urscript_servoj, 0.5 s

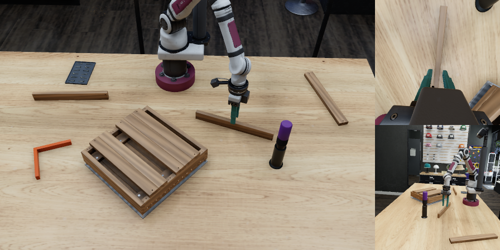R joints -41 34 114 -8 37 -40, 277 241 59, 0 1 -100, 94 -33 0, 26. Camera 1241 123 1080, -67 -4 -74, -5 100 -1
servoj([-0.7077, 0.5849, 1.9958, -0.1469, 0.6478, -0.6996])
rq_move(172)

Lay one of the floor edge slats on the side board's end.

servoj([-0.7331, 0.6311, 2.0187, -0.1249, 0.5667, -0.6529])
